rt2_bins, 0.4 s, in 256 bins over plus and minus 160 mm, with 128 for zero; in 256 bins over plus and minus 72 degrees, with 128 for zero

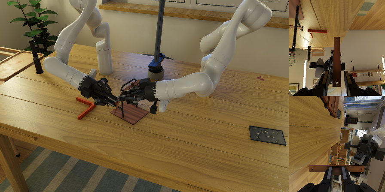R 596 10 207, 11 95 -30, -7 31 95, 17. L 594 71 244, 8 -94 -32, 100 7 4, 31. Camera 1344 449 814, -77 -30 -57, -36 93 -1

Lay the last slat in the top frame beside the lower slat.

0 125 119 127 126 126 129 255 127 137 130 128 128 128 163
